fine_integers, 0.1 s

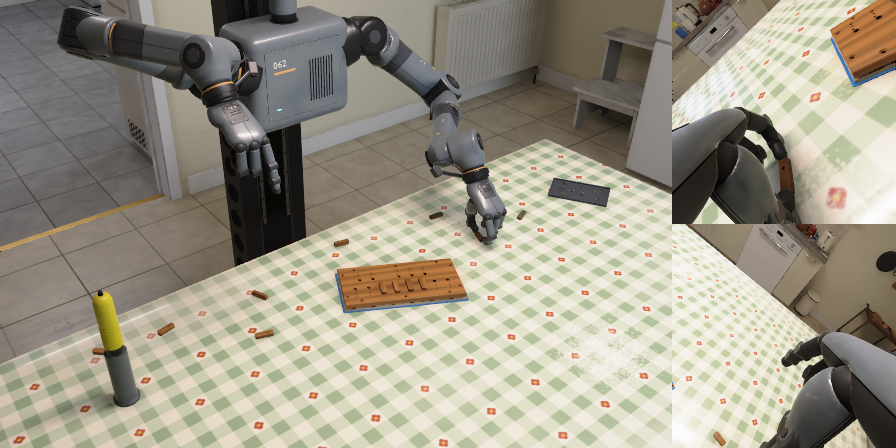R 504 -359 346, 0 0 -100, 100 0 0, 71, tips 17 -13 122, 29 105 124, 6 44 75, -13 40 67. L 551 212 2, 0 0 -100, -99 13 0, 18, tips 16 -23 107, 26 -70 108, 6 -44 66, -13 -41 59. Base. Camera 1477 -869 950, -68 48 -55, 59 81 -2
50392,-35950,34577,22240,22179,34,7072,1682,-1296,12184,2896,10492,12352,560,4359,7529,-1309,4017,6691,55095,21153,213,-20722,23586,-70,1757,1601,-2314,10749,2613,-7032,10820,560,-4410,6638,-1331,-4066,5869,0,0,0

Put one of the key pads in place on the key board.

50386,-35960,34587,22240,22178,37,7091,1683,-1259,12197,2906,10498,12349,560,4341,7505,-1272,4013,6748,55024,21209,1300,-20713,23587,-68,282,1803,-3271,10426,2516,-6051,10472,560,-4410,6428,-1326,-4147,5712,4,0,4
